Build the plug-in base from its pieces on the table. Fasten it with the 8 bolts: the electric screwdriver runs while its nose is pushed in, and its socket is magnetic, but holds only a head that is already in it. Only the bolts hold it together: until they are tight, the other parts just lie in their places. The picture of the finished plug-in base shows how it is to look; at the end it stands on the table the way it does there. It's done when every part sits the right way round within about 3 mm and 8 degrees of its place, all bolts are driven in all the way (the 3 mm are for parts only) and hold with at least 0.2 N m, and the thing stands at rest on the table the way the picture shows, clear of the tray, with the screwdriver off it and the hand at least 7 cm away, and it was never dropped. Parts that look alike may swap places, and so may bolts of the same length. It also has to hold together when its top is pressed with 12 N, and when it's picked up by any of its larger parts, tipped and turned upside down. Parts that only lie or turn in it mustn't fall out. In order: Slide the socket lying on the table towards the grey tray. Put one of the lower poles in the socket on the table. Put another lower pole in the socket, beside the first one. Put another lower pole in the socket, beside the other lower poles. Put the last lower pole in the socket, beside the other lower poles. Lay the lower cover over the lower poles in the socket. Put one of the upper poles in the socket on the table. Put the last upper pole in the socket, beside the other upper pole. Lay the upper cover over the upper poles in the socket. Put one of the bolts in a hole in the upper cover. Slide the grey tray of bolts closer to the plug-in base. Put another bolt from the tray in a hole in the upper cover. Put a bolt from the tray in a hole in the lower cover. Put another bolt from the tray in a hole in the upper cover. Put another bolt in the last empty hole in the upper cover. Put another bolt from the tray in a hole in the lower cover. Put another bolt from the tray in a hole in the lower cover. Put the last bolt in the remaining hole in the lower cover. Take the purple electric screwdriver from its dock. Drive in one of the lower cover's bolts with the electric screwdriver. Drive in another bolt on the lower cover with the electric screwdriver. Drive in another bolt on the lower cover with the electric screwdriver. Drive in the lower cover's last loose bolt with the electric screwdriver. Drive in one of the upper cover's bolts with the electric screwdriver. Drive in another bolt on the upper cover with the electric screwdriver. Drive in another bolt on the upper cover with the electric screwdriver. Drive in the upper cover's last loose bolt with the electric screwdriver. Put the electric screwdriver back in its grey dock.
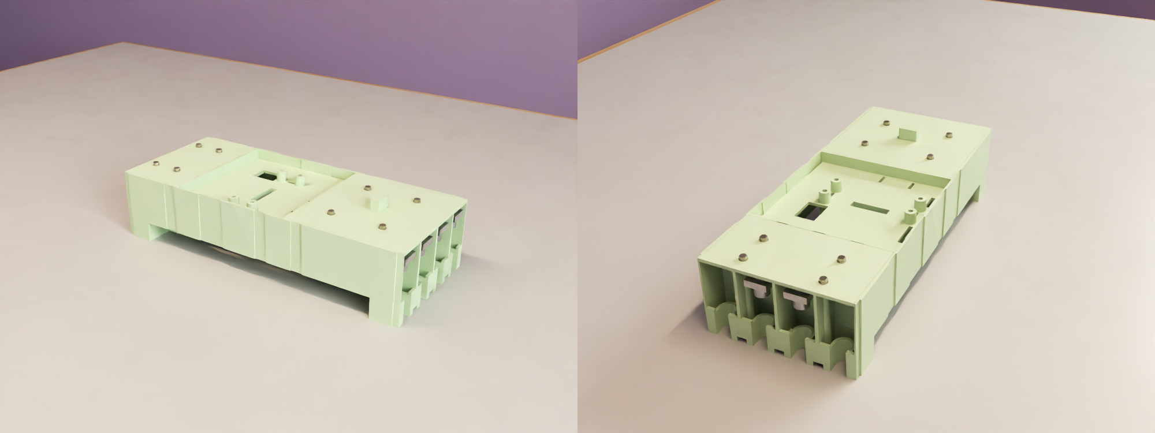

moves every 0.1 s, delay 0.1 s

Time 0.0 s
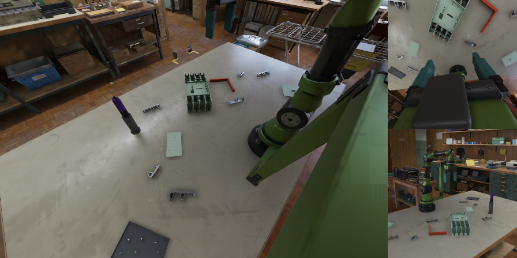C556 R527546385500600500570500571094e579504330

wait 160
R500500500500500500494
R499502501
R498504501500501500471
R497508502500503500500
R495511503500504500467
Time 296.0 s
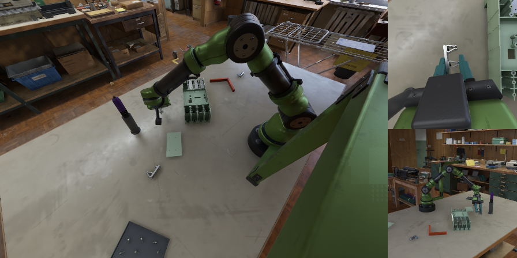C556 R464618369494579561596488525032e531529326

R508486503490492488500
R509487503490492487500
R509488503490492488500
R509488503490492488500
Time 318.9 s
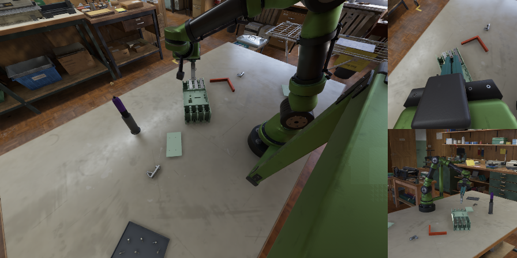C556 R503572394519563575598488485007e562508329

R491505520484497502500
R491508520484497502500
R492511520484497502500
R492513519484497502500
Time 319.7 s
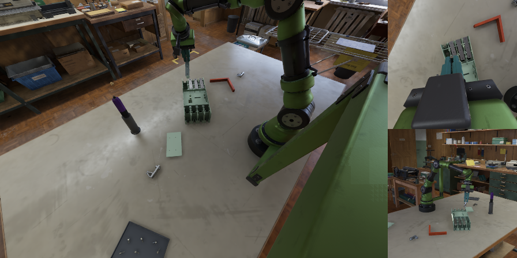C556 R495582411509592537600491499007e555516347

R493527518484496503500e493525536
R493531519484497504500
R495535520484497504500
R495535517487497503500
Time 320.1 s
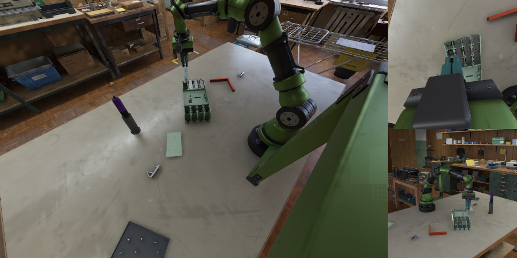C556 R492595419503599513600496506007e551527362

R495532512490498502500
R497524506494499502500
R499515502
R500507500
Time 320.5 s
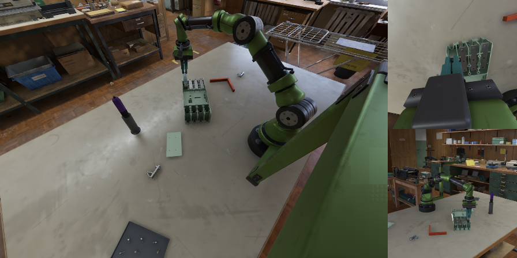C556 R491607424500600500600500509007e548540372

R500502500
hold
hold
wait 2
R500500500499500500500
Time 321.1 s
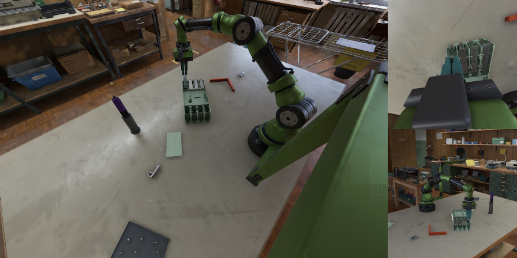C556 R491609424500600500600500509007e548540372

hold
hold
R500499500
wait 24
R500501500
R499503499498499500500
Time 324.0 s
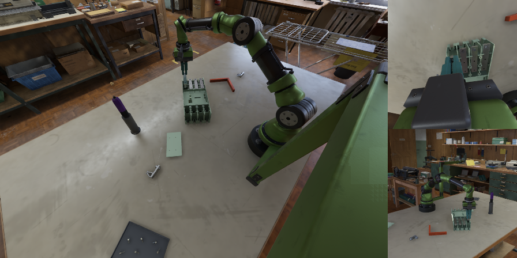C556 R491609424500600500600500509007e548540372

R499505498497499499500
R499505499
R499505499498500500500
R500505500
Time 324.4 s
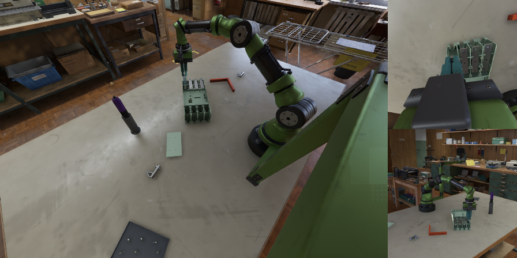C556 R490611423500600497600500509007e547542373

R500506500
R500506500
R500505499
R500505499
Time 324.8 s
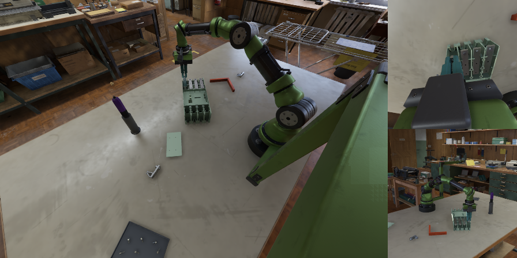C556 R490613423500600496600500510007e547544374

R500505499
R500505500
R500503500
R500502500
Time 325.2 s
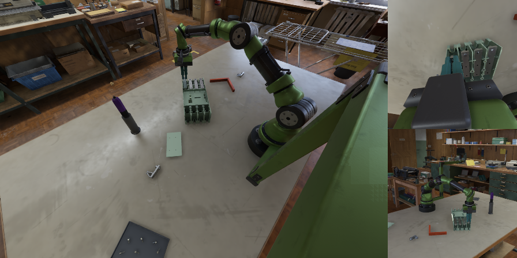C556 R490615423500600496600500509007e547544374

R500502500
R500502500500499500500
hold
hold
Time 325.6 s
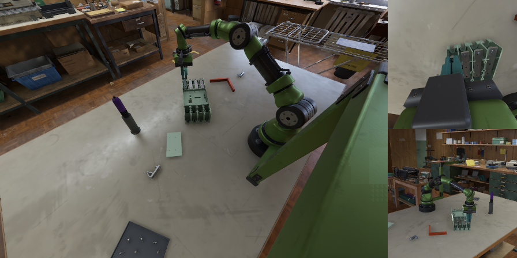C556 R490616423500600496599500510007e547544374

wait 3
R500500500500501500500
hold
R500500501
hold
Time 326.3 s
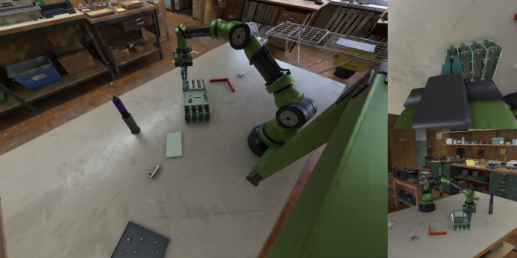C556 R490616423500600496600500509007e547544374

R499500500
hold
R499500499500499500500
R500500498
hold
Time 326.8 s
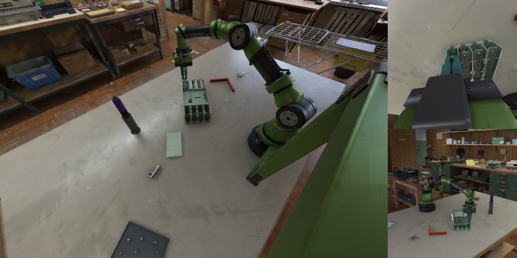C556 R490616423500600496600500510007e547545374

R502500500
R502501501
hold
R500502501
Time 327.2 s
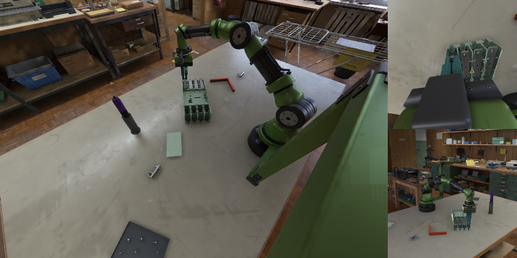C556 R490616423500600496599500510007e547544374

R500503501
R500503501
R500503501
hold
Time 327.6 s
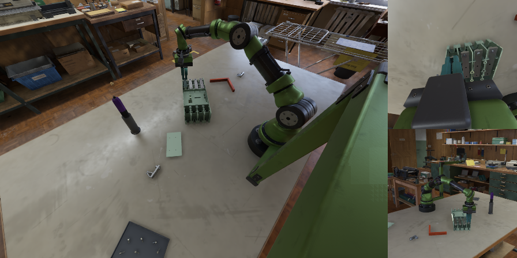C556 R490616423500600495599500510007e547544374

hold
R500503500
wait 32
R500502500501500500500
R500500501503500500500
R500499502504500500500
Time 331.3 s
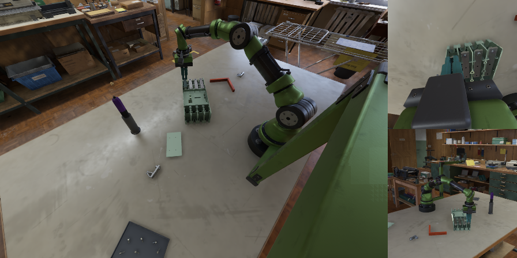C556 R490616423500600496599500510007e547544374

hold
R500500500
hold
R500500500500499500500
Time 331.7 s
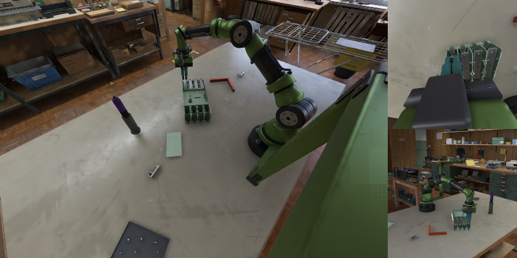C556 R490616423500600500599500510007e547543373

hold
R501500500500500500500
R500500501
R500499501500501500500
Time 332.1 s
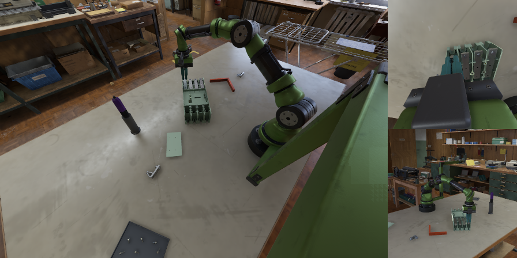C556 R490617423500600500599500511007e547542373

R499499500
R499499500500501500500
hold
R500500499
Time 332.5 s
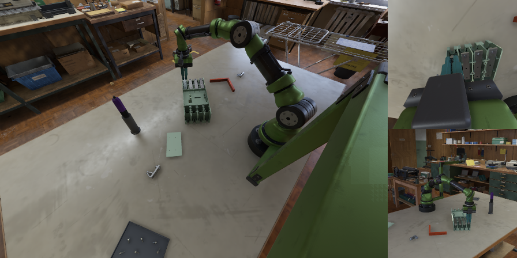C556 R490616423500600499600500510007e547543373

hold
R501500500500499500500
hold
R500499501
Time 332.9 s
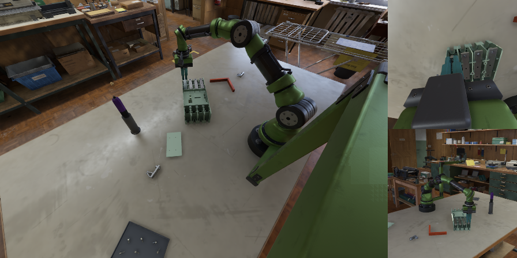C556 R490617423500600500599500510007e547542373

R499499502
hold
R500500501
R500501500
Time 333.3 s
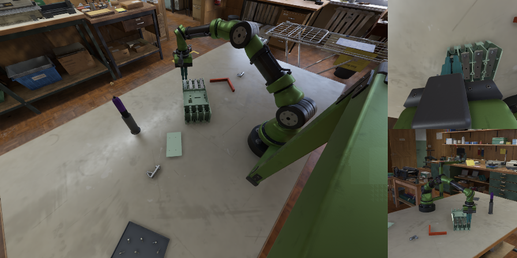C556 R490616423500600499599500511007e547543373

R501502500
R501502500
hold
R500502500
hold
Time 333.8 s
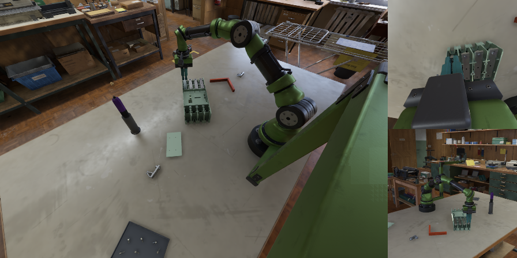C556 R490617423500600500599500510007e547543373

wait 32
R500502500500500500514
R500502500500500500503
hold
R501499500
R500494500
R501485501
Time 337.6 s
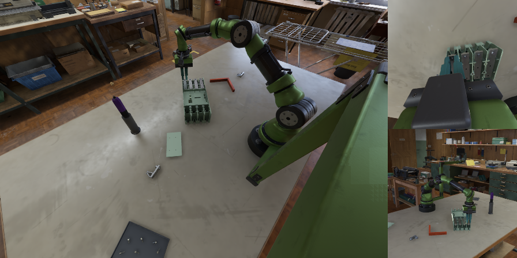C556 R490617423500600500599500510010e547542373

R501480500
R501482499
R500488499
R499494500
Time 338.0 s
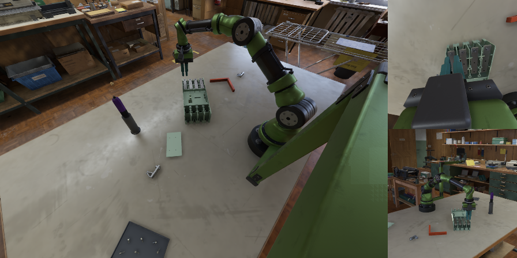C556 R491610423500600500599500510010e548540372

hold
hold
hold
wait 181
R502500500500501500504
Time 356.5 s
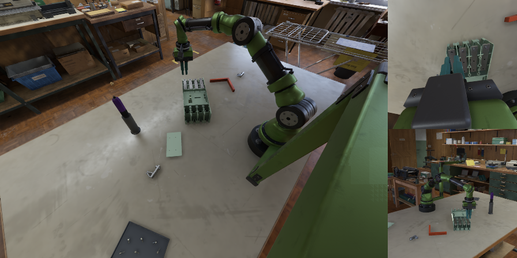C556 R491608423500600500599500510010e548540372

R508500500500502501500
R516499500500503502512
R528498499500506504500
R539498498500509506500
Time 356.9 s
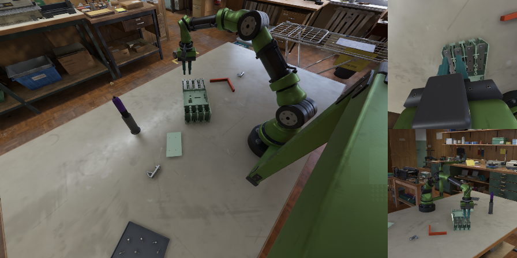C556 R496608423498600500600502507022e551536372

R545498498499510507500
R547497497499510507500
R548497496499511506500
R548497494498511506500
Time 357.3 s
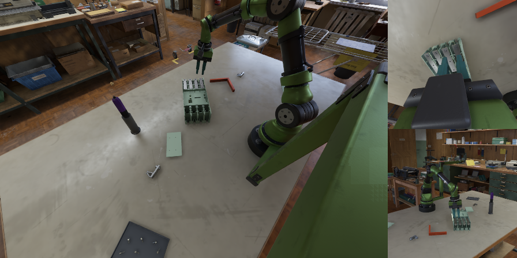C556 R516607422487599501599513491022e567523367

R548497494498511506500
R547497493498511506500e531484484
R547497493497512505500
R546497493497512505500
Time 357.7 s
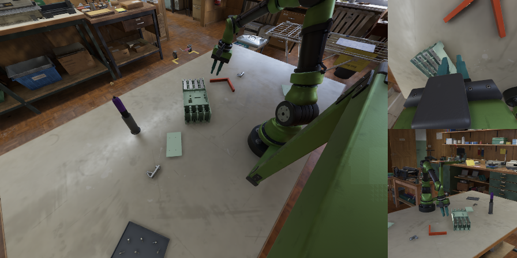C556 R537606419478597501594522474022e582514360

R545497492496513505500
R545499491496513504500
R546501491496514503500
R547502492495515503500e505495488
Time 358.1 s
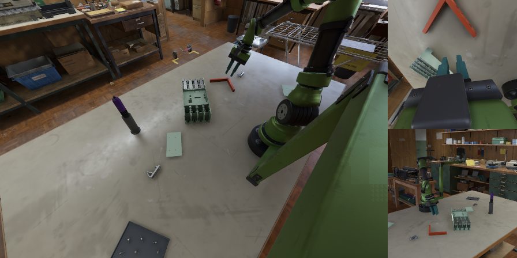C556 R557605416471596501585526455022e590510352

R548502493495515503500
R548502493495516502500e502498494
R549502494494517500500
R546501496494516499500e501500501
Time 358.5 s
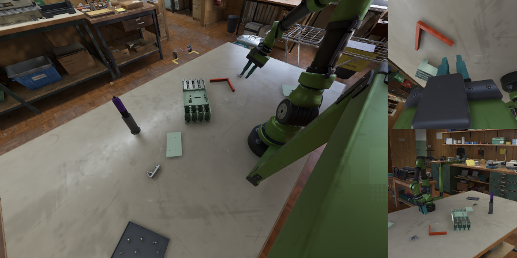C556 R578606413468595502570525434022e593508348

R546503498494516498500
R544504500494516497500e502504509
R545505501495517497500
R544505501495516496500
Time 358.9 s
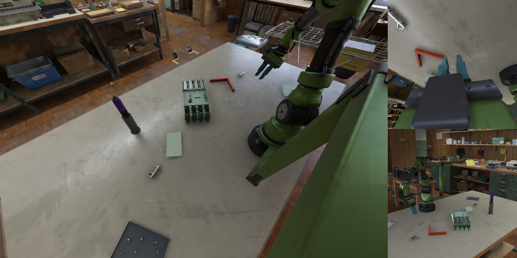C556 R598607412471596501552517416022e594509350

R545505501495516495500e504506512
R545505502496516495500
R545505501496516494500
R546505500496516494500
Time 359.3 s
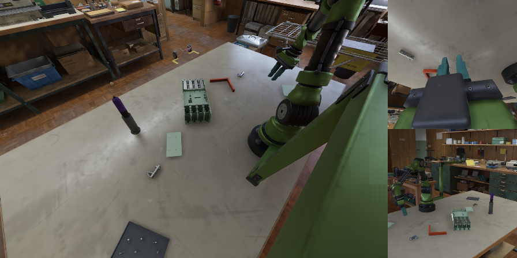C556 R618609413477597501530508405022e596511355

R545506501497516494500e503510517
R544507502498516493500
R544506503498516493500e503513518
R545505502498516493500
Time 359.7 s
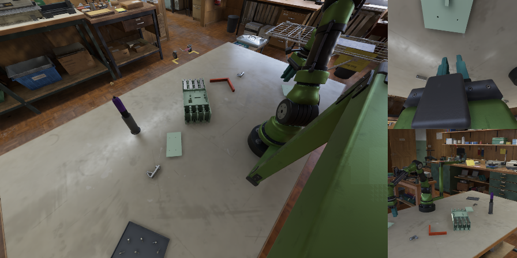C556 R638612413487599501507502400022e599516362

R544506502498515493500e504516520
R543509500499515493500
R534514499499512494500
R525517499500509496500e505516515
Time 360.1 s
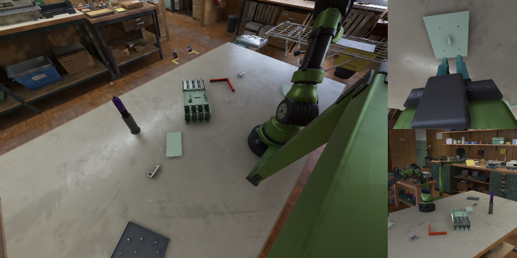C556 R656615414497600500484499401022e602523371

R513516500500505497500
R505512500e498509509
R501507500
hold
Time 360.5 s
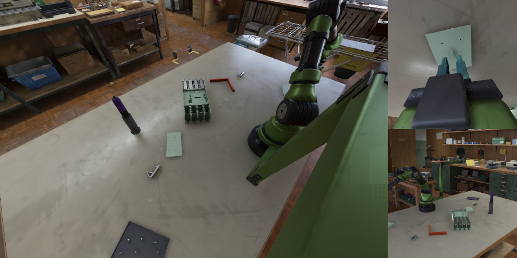C556 R662621413500600500478500403022e603529376

hold
hold
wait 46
R500502500
R500505500
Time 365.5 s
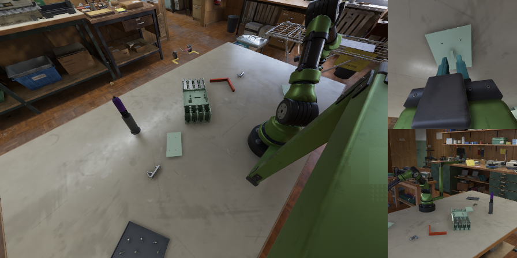C556 R661622413500600500478500403022e603529377

R500510500
R500514500
R499516500
R499515500
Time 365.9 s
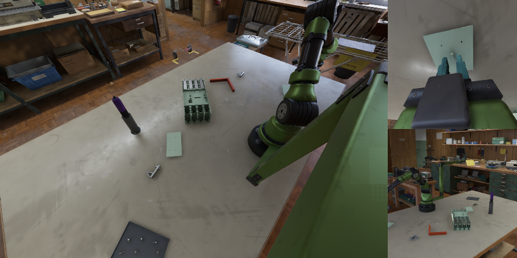C556 R661626414500600500478500403022e603531378

R500511500
R500508500
R500505500
R501503500
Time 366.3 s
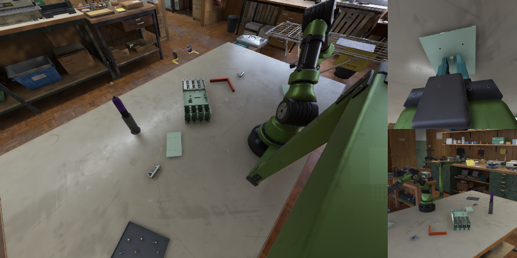C556 R661631414500600500478500403022e604533380

hold
hold
R500500500500500500478
hold
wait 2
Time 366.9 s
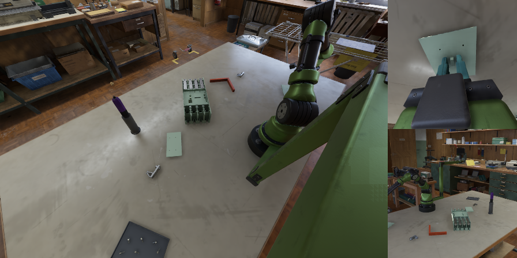C556 R661632414500600500478500403022e605533380

hold
hold
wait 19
R500497500
R500493500
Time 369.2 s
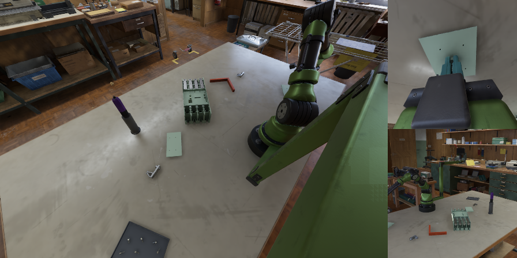C556 R661632414500600500478500403007e605533380

R497487500501500501500
R490481501501500502500
R479480502503499505500
R465483504505498508500
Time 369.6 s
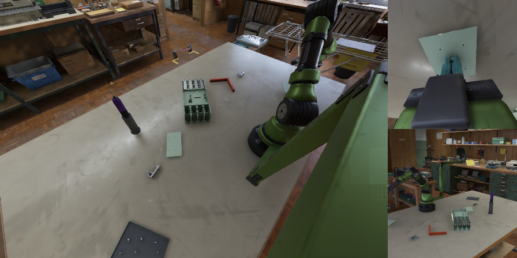C556 R658625414498600502478501402007e603530377

R456487504506498509500
R453489504507498510500
R452490504507498510500
R452490504507498510500
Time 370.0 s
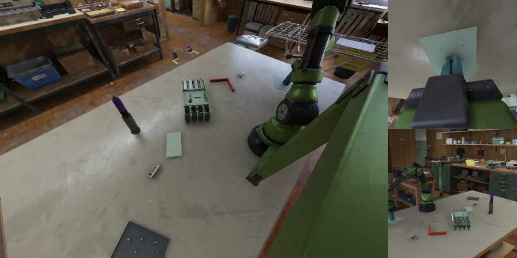C556 R639619415484598511480508402007e598521370

R451489503507498510500
R450488503507497509500
R449489502506497508500
R450490501505498508500
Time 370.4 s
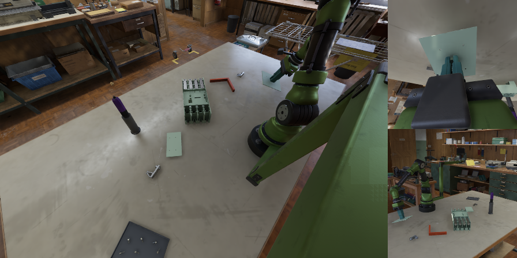C556 R618615417470593521482516403007e594514361

R451491500505498507500
R453492499505497505500
R453492499504497503500
R455492499503498502500
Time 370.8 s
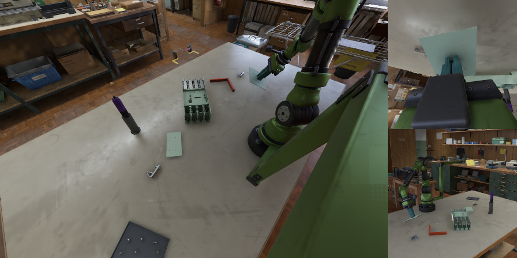C556 R596611417462589526484522404007e589509352

R455493499502498501500
R454495500502497500500
R453495500501497498500
R453495500499498497500
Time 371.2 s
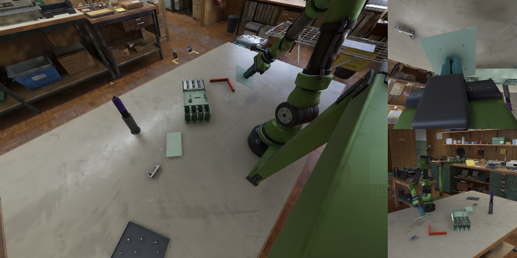C556 R576608416460588527488525404007e585507345

R452496501499498495500
R451497502498497494500
R451498502497497493500
R452498500496497492500
